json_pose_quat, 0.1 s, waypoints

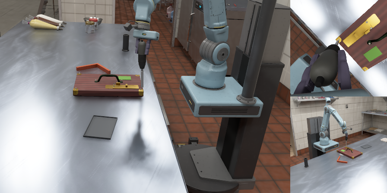R 444 128 209, 12 33 -94, 86 -51 -7, 33. Base. Camera 579 1364 586, -13 -89 -43, -99 11 7
{"arm": {"position": [0.444, 0.128, 0.209], "rotation": [0.114, -0.859, -0.481, -0.135], "gripper": 0.033}, "base": [0.000, 0.000, 0.000]}

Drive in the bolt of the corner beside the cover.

{"arm": {"position": [0.459, 0.123, 0.206], "rotation": [0.141, -0.860, -0.475, -0.118], "gripper": 0.000}}
